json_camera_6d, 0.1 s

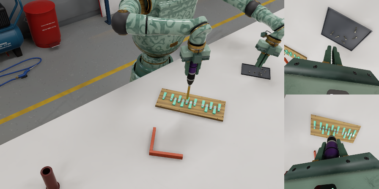R 210 -97 1198, -1 72 70, 99 -9 11, 33. L 595 -152 1447, -30 81 50, 95 29 10, 6. Base. Camera 1704, 1 -73 -68
{"right": {"position": [0.210, -0.097, 1.198], "rotation": [-0.136, -0.691, 0.709, 0.991, -0.087, 0.105], "gripper": 0.033}, "left": {"position": [0.595, -0.152, 1.447], "rotation": [0.066, -0.504, 0.861, 0.951, 0.292, 0.097], "gripper": 0.006}, "base": [0.000, 0.000, 0.000]}

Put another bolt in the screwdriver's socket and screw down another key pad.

{"right": {"position": [0.210, -0.098, 1.197], "rotation": [-0.136, -0.691, 0.710, 0.991, -0.088, 0.105], "gripper": 0.023}, "left": {"position": [0.619, -0.158, 1.453], "rotation": [0.338, -0.490, 0.803, 0.920, 0.353, -0.172], "gripper": 0.008}, "base": [0.000, 0.000, 0.000]}
